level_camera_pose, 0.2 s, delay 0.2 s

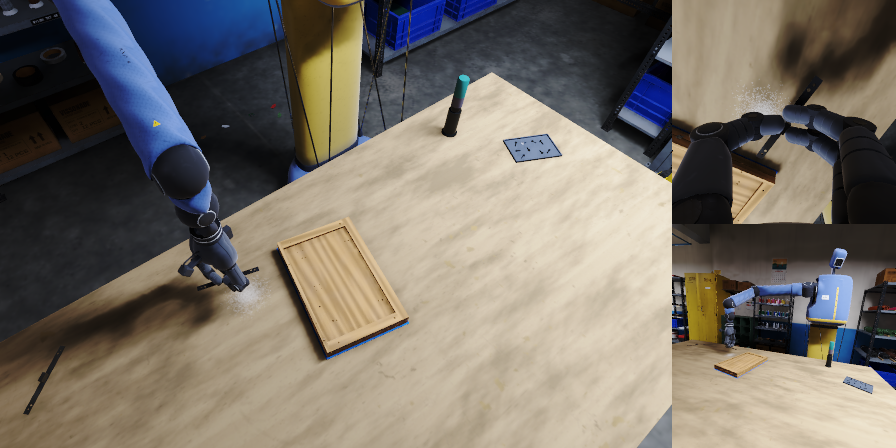R -246 897 506, 0 100 -1, -79 1 61, 0, tips 0 -11 158, 15 8 158, -15 13 160. Base. Camera 954, 0 80 60, 100 -1 0
R438724377500600499421501561000t500500500i500500500m500500500 B500500500

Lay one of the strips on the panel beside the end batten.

R454719373500600500420500560000t500503498m500495498
